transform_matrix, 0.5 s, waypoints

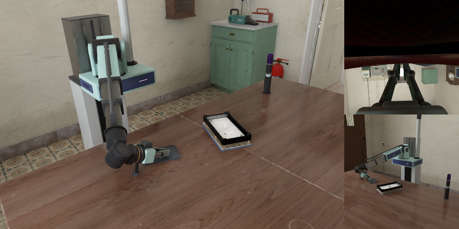R 620 -76 27, -10 91 -41, -99 -11 0, 7. Base. Camera 1396 -599 658, -72 53 -44, 61 79 -5
matrix: 0.048 -0.994 -0.097 0.620 -0.403 -0.108 0.909 -0.076 -0.914 -0.005 -0.406 0.027; gripper: 0.007
base: 0.000 0.000 0.000

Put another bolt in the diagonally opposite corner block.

matrix: 0.049 -0.994 -0.098 0.618 -0.404 -0.110 0.908 -0.074 -0.913 -0.005 -0.407 0.020; gripper: 0.011
